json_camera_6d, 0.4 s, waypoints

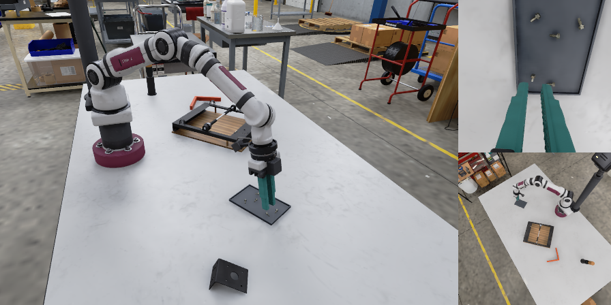R 104 133 809, 14 91 40, 71 -37 60, 15. Camera 575, 1 -86 -52
{"arm": {"position": [0.104, 0.133, 0.809], "rotation": [-0.695, -0.201, 0.690, 0.706, -0.372, 0.602], "gripper": 0.015}}

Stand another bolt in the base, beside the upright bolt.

{"arm": {"position": [0.097, 0.122, 0.826], "rotation": [-0.283, -0.401, 0.871, 0.955, -0.205, 0.216], "gripper": 0.015}}
